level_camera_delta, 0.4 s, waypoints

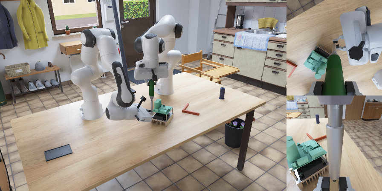R 23 690 1263, 89 21 40, 41 0 -91, 13. L 33 496 1266, 0 100 -1, -99 0 -16, 30. Camera 845, -1 41 91, 100 3 0

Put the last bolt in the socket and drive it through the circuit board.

R490498496499500500500 L500498500501500500470
